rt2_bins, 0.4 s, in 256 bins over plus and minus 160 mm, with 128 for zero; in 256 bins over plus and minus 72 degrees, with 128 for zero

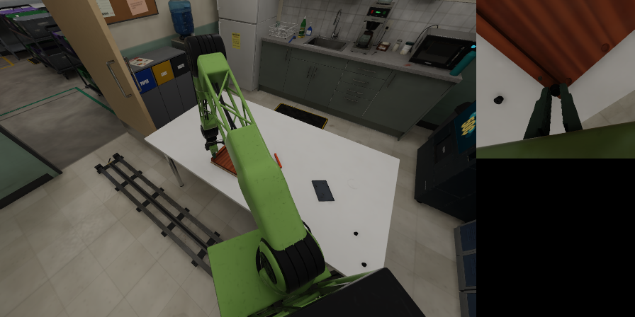R 810 72 53, -1 0 -100, -100 -9 1, 17. Base. Head -19 50. Camera 13 169 964, 61 -21 -77, -33 -94 0

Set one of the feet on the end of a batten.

0 129 128 126 128 128 128 221 128 128 128 128 128
